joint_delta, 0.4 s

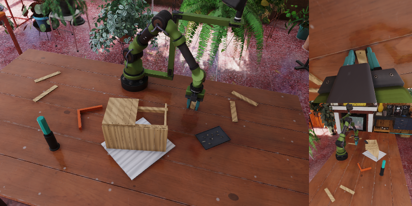R joints -64 33 11 110 -21 44 73, 118 381 13, -1 0 -100, -8 -100 0, 38. Camera 1028 377 887, -70 -17 -70, -25 97 2

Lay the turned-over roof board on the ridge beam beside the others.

R529470559503457543535503
